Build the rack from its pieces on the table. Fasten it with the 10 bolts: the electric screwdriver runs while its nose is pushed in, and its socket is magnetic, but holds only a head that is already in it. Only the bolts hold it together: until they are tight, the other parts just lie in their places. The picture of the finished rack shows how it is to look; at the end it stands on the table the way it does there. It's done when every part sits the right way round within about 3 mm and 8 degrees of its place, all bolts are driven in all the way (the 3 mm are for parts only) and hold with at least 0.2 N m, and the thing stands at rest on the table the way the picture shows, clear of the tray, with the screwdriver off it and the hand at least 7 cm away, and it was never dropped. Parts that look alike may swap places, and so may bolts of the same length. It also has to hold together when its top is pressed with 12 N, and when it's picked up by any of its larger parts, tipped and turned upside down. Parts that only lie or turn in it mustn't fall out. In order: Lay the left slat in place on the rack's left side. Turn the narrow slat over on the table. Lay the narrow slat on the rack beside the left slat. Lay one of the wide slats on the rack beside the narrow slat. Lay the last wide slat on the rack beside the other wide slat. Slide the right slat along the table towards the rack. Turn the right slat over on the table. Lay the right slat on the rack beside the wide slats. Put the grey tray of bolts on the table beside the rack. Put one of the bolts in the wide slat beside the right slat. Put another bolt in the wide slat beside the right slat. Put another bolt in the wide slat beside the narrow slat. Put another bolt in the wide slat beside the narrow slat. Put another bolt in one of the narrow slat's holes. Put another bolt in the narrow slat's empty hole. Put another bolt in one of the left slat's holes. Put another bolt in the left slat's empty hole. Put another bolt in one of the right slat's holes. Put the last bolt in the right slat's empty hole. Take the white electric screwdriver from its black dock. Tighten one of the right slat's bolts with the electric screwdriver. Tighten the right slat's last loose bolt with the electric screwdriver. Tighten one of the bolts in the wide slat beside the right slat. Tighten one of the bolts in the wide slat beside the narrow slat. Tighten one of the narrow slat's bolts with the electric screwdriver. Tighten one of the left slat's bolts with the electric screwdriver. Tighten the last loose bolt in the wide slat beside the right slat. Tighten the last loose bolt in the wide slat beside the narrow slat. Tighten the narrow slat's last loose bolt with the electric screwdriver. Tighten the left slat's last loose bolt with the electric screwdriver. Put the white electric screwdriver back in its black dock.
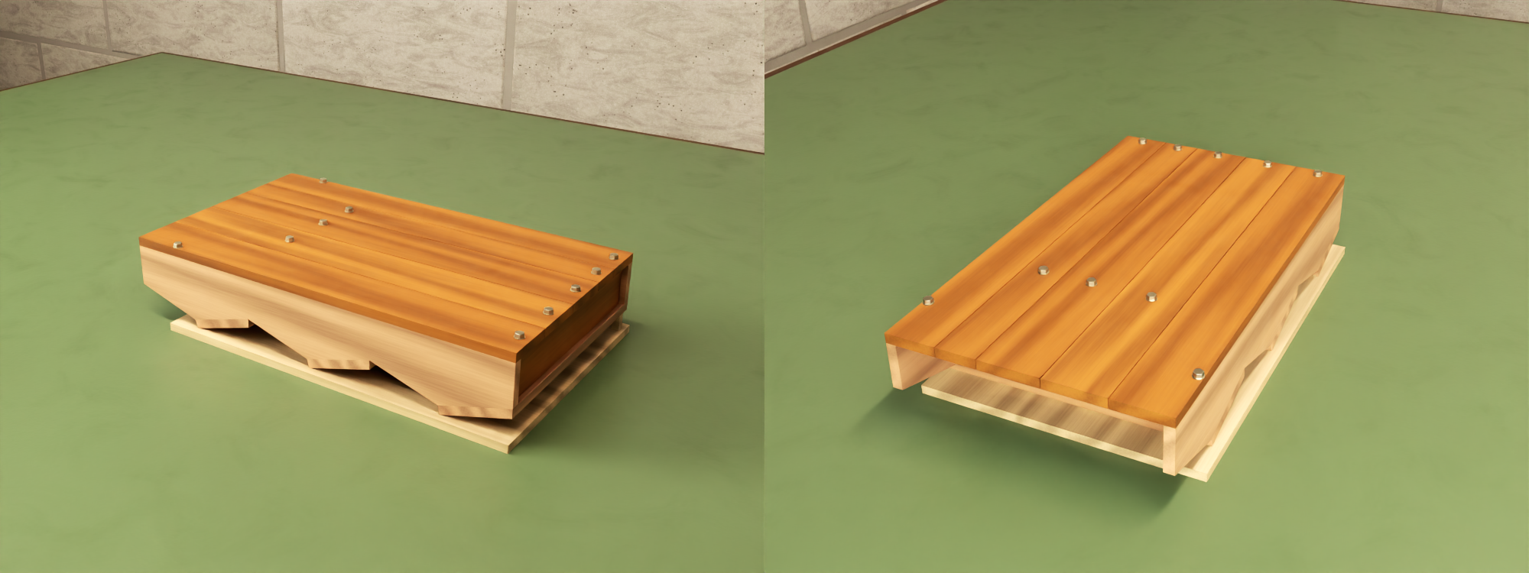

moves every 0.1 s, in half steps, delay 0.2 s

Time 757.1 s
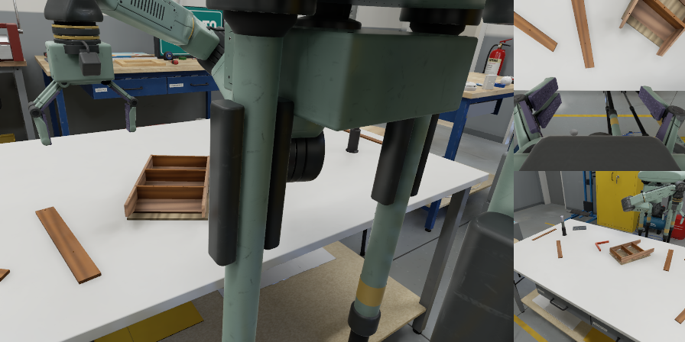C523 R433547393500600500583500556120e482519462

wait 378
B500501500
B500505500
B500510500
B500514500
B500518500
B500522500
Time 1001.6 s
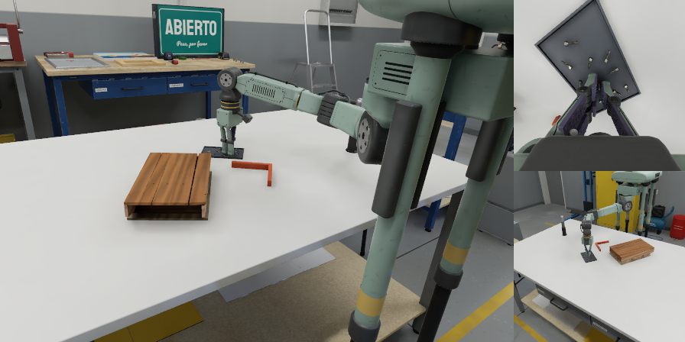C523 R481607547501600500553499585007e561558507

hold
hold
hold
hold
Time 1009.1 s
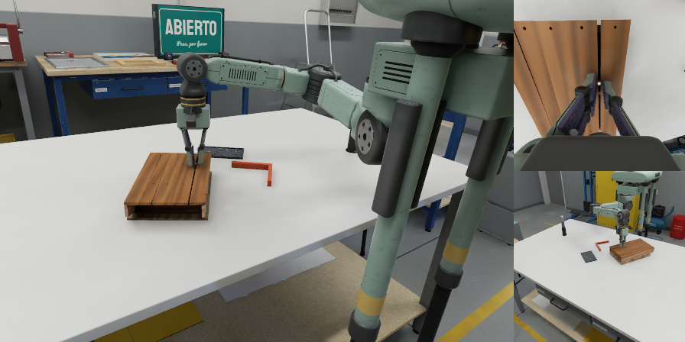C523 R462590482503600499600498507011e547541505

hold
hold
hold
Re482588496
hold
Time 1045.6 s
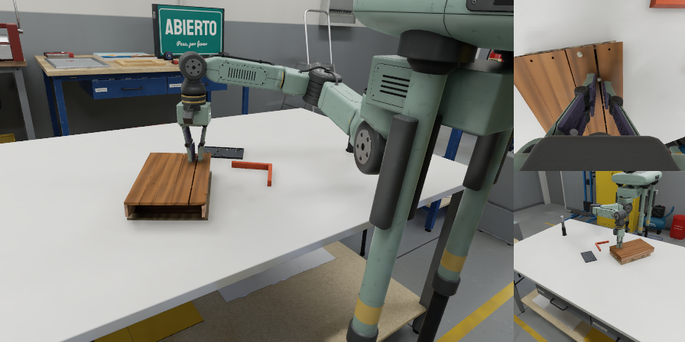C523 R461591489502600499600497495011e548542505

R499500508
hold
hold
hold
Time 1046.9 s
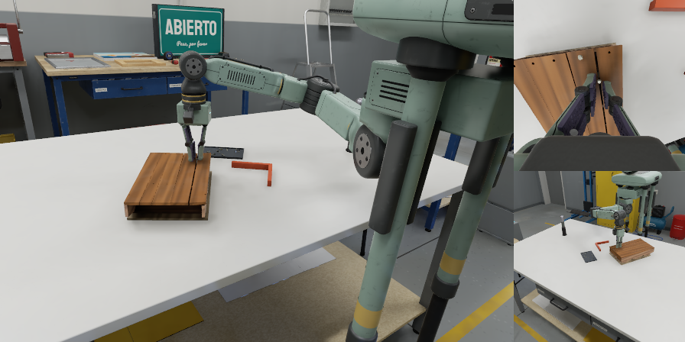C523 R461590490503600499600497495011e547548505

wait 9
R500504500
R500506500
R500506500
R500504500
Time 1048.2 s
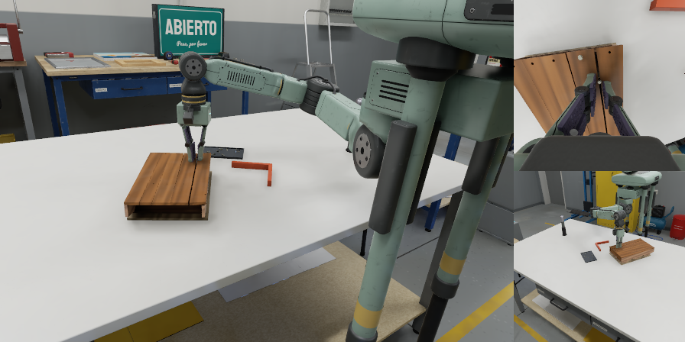C523 R461591490503600499600497495011e547549505

hold
hold
hold
hold
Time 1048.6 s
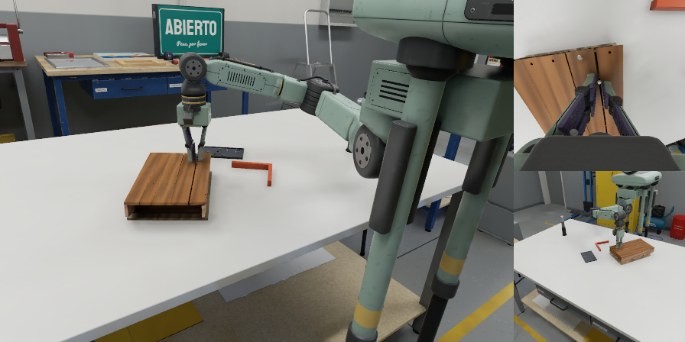C523 R461591490503600499600497495011e547549505

Re492536499
hold
R498506500
hold
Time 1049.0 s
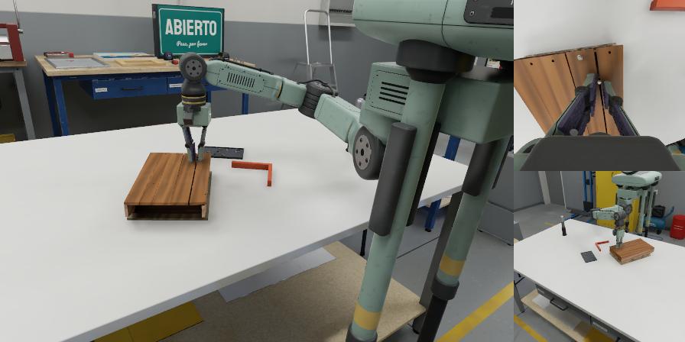C523 R461591490503600499600497495011e546553505

hold
hold
hold
hold
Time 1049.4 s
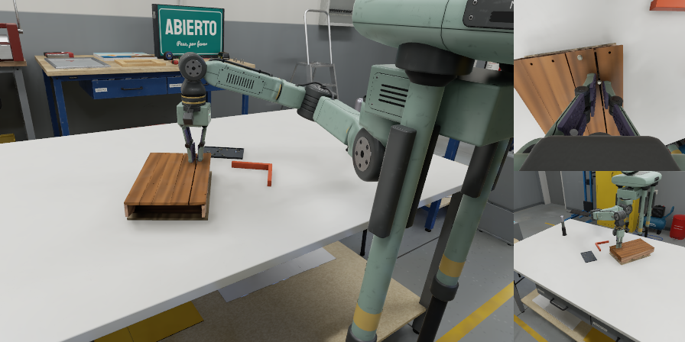C523 R461591490503600500600497495011e545553505

hold
hold
hold
hold
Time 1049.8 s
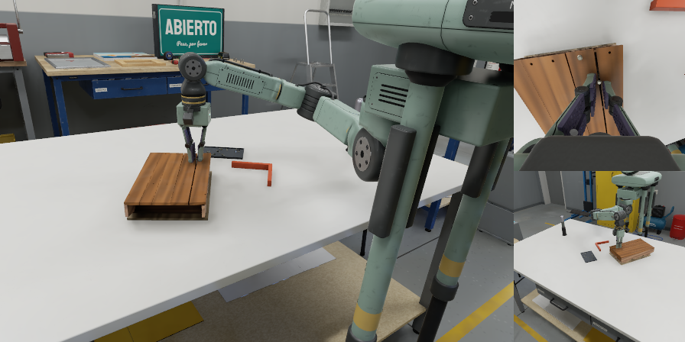C523 R461591490503600500600497495011e545553505

hold
hold
R500506500500500500496
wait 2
R500504500
hold
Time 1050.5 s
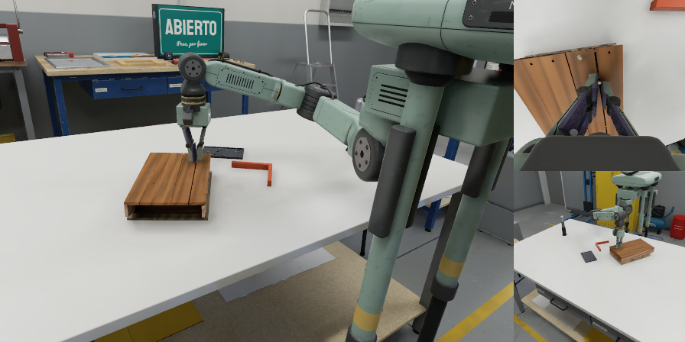C523 R461591490503600500600497495006e545553505

hold
R500502500
R500500500
R500496500
R500490500
R500484500
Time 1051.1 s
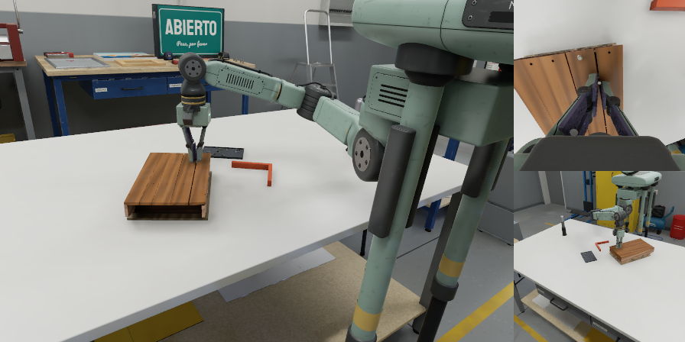C523 R461591490503600500600497495005e545553505

R500480500
R500484500
hold
hold
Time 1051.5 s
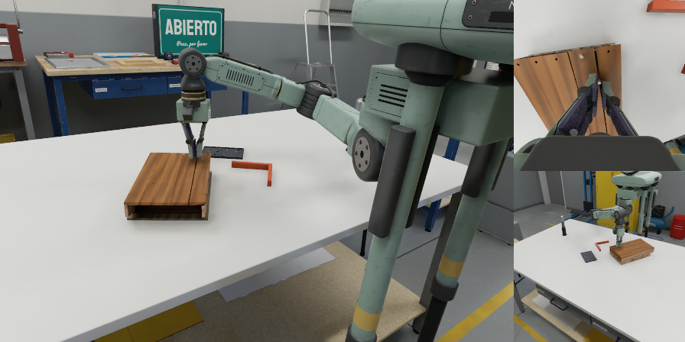C523 R461588490503600500600497495005e545551505

hold
hold
Re471586491
hold
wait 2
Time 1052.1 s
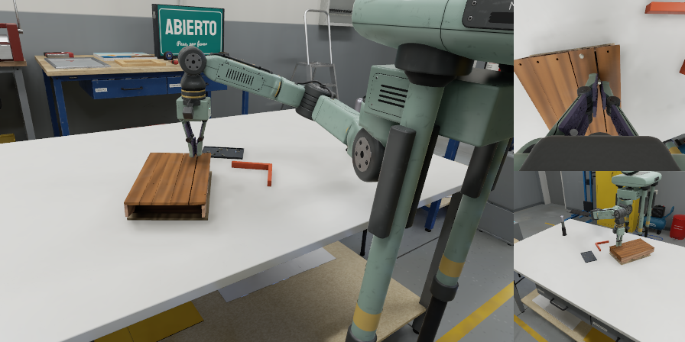C523 R461588490502600499600498495005e541563504

R500500498
hold
hold
hold
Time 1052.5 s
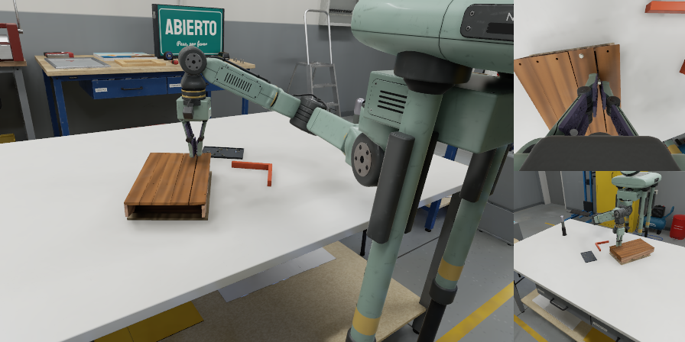C523 R461588490503600500600497495005e541562504

hold
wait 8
R498494496e502490500
R499482486e504468500
R499476464500498502500e506446501
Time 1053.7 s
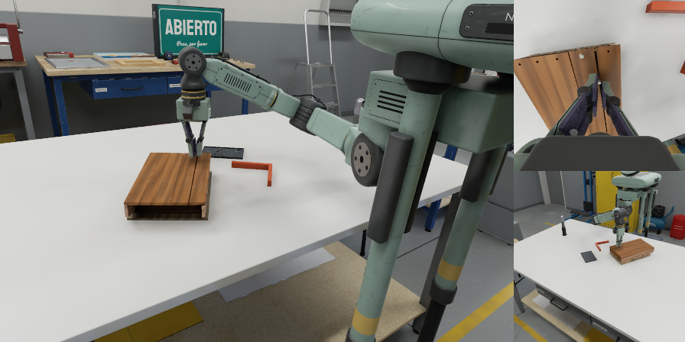C523 R461587490503600500600497495005e541561504

R500480436e508430499
R498488411500500502500e505418492
R497496397e497412484
R497502393500500502500e490430475
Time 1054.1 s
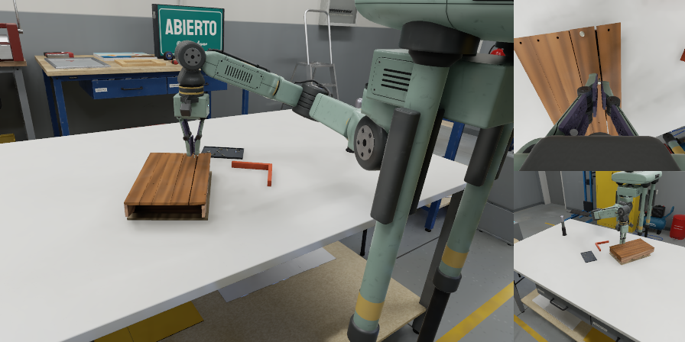C523 R460583478502600500600498496005e542547504

R497502393e476462472
R497498401498500502500e470482473
R495502421
R496510449498500502500
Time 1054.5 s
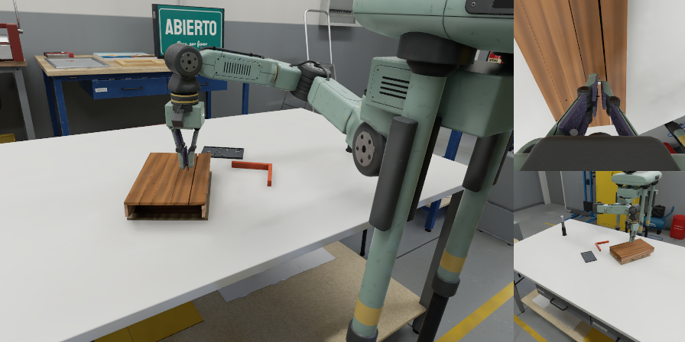C523 R460584456501600501600499496005e537537500

R498516476
R501518494
hold
hold
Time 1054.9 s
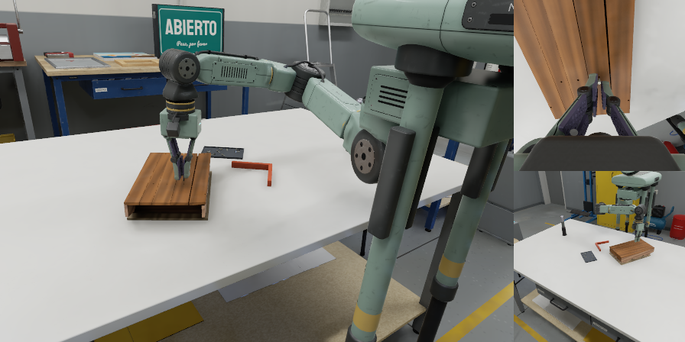C523 R459587449500600500600500496005e534538499

hold
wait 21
R498502500500500498500
R498504500
R498504500
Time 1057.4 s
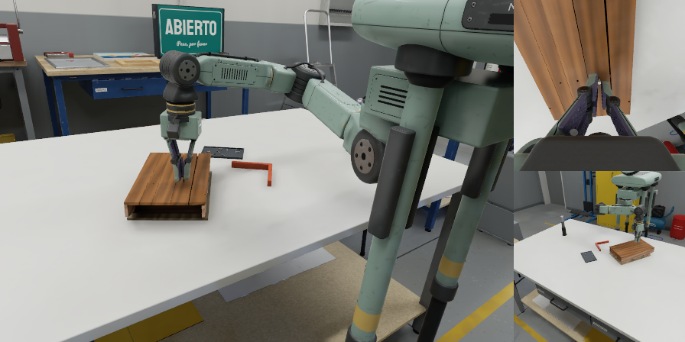C523 R459587449500600500600500496005e534538499

R500504500
hold
R500504500
hold
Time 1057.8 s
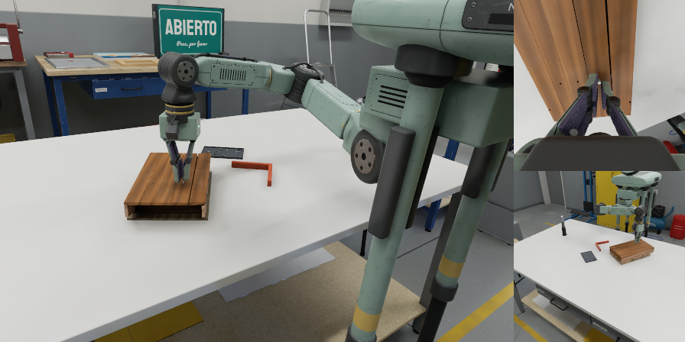C523 R459588449501600500600499496005e534539499

R500504500
hold
R500504500
hold
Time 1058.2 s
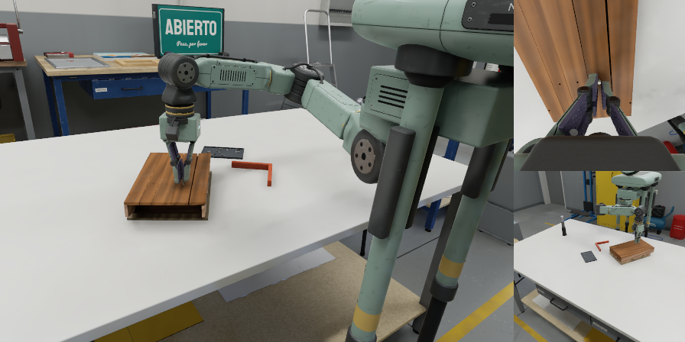C523 R459588449501600500600499496005e534539499

R500504500
R498502498
R498502498
hold
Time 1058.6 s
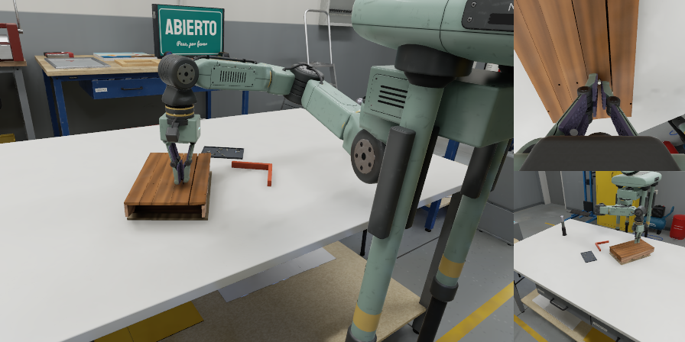C523 R459589449501600500600499496005e533539499

R500504500
R500504500
R500504500
hold
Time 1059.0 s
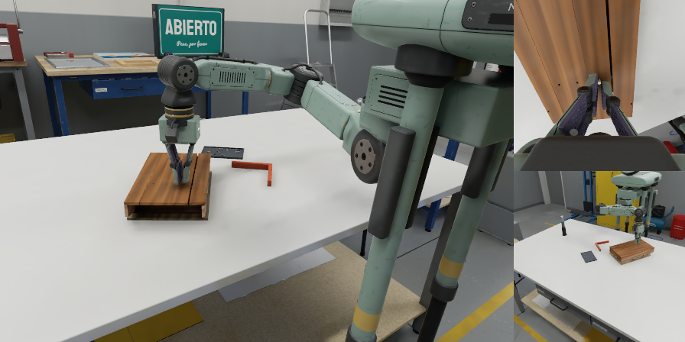C523 R459589449501600500600499496005e533540499

hold
hold
hold
Re466626499
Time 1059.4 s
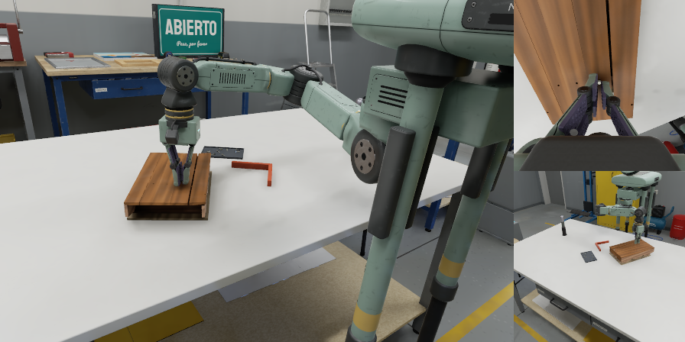C523 R459590449501600500600499496005e533540499

hold
hold
hold
hold
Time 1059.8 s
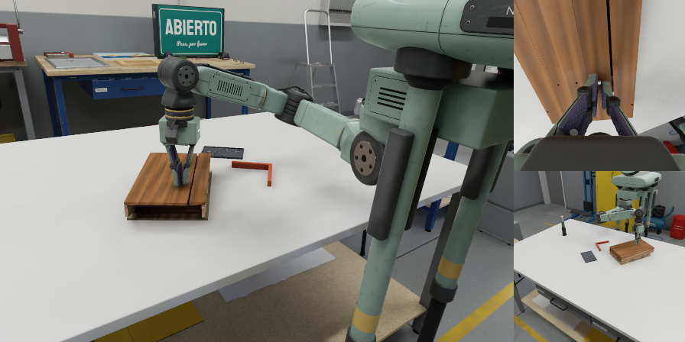C523 R459590449501600500600499496005e529556499

hold
hold
hold
hold
